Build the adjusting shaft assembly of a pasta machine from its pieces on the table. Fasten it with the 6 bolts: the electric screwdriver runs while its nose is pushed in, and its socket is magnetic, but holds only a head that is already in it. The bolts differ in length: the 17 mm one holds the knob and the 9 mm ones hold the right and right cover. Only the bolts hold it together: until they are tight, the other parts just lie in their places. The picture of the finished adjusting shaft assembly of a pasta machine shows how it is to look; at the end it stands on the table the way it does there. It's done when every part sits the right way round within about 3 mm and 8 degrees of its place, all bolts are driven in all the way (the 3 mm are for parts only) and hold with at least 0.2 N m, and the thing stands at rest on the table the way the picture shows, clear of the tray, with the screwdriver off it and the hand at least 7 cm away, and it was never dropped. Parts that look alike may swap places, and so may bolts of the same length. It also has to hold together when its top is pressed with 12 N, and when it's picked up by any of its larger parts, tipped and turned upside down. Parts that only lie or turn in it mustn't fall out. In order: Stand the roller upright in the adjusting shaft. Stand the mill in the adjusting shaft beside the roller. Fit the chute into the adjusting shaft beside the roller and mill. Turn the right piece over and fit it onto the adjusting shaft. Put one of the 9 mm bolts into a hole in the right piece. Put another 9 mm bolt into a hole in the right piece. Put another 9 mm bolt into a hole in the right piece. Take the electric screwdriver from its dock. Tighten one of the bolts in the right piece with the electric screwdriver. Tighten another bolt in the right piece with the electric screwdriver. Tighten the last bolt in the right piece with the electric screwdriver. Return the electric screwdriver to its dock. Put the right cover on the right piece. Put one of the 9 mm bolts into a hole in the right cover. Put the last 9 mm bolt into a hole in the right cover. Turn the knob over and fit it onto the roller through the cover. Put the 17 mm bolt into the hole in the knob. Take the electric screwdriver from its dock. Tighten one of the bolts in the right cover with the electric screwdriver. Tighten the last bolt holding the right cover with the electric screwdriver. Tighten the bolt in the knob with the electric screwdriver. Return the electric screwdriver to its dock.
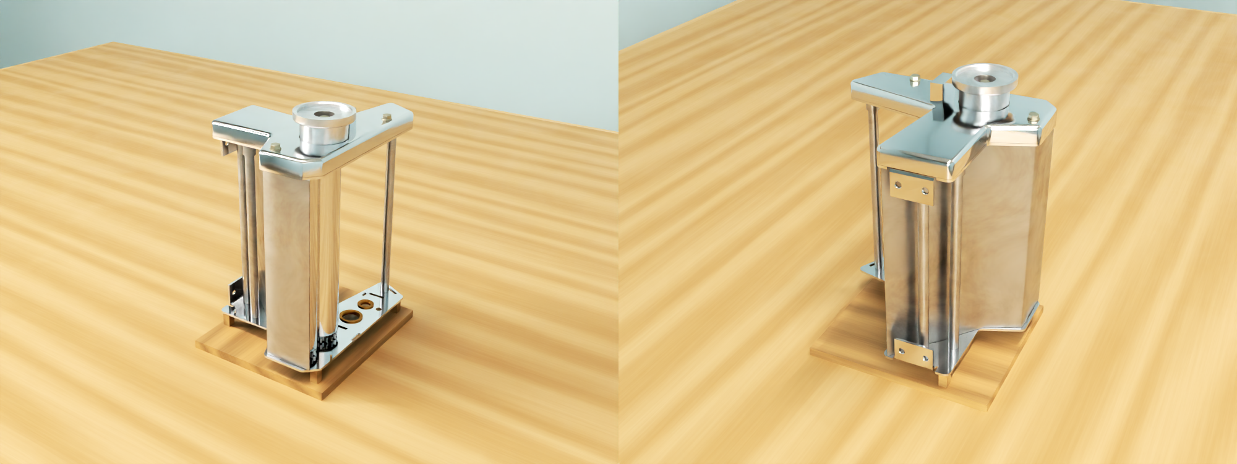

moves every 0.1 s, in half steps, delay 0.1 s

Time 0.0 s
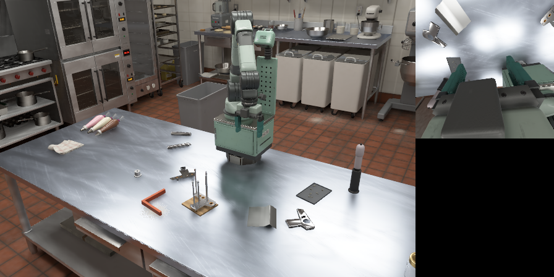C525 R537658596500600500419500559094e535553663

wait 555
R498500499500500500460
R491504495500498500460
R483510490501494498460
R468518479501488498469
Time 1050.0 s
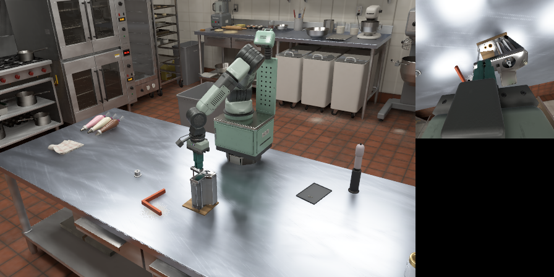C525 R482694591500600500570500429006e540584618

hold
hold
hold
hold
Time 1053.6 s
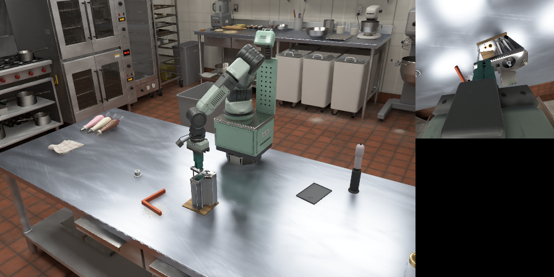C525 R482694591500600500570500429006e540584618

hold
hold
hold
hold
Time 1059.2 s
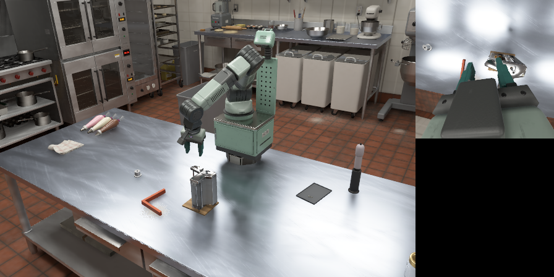C525 R478679597498595532595512471050e539585618

R486490517522470490500
R487490515522470490500
R484490516522472490500
R484492516520472489500
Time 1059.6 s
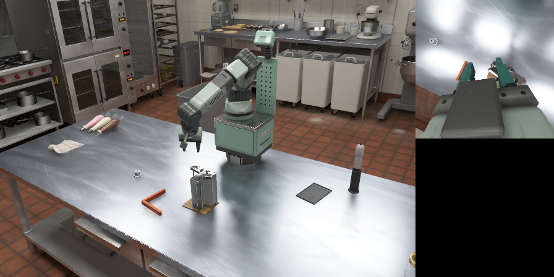C525 R474676600496588547600507494050e536588616

R482492515520472489500
R481492517521472487500
R481494517521472484500
R479496516521472484500
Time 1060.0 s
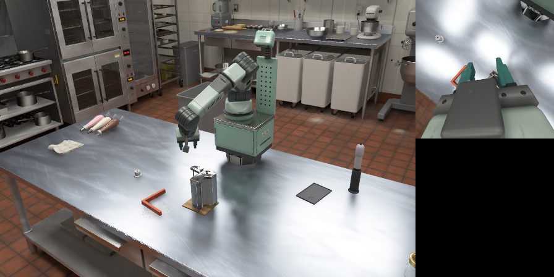C525 R470675604493580559599497516050e533591613

R480496519521474484500
R480496519521472484500
R478496518519472483500
R478496518519474483500
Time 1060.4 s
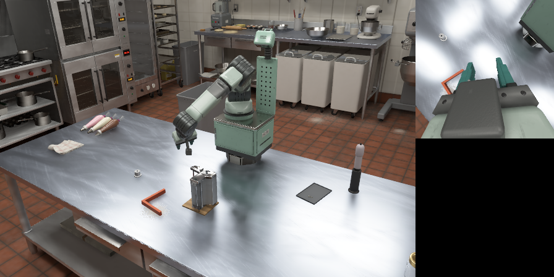C525 R466674608489571569592481535050e530594612

R478498518522474482500
R477500519522474482500
R477500519520476481500
R476500518521476480500
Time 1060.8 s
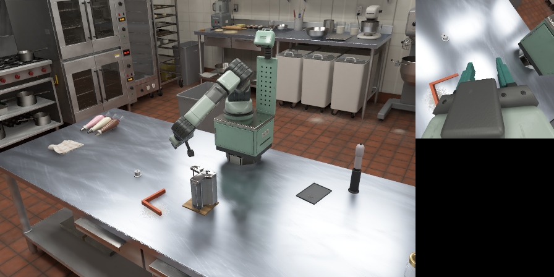C525 R461673612484562577580462547050e527597610

R476500518521476480500
R476502518519476479500
R476502518519476479500
R476502518520476481500
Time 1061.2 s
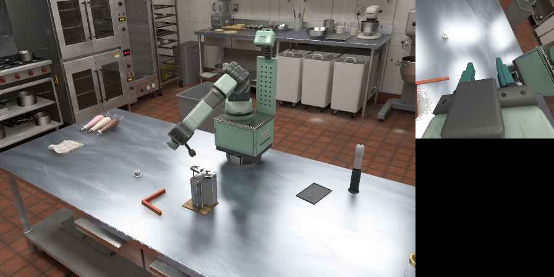C525 R455673616478553582563443553050e524599609

R474504517521476480500
R473506519519476479500
R473506519519478479500
R473506519520478477500
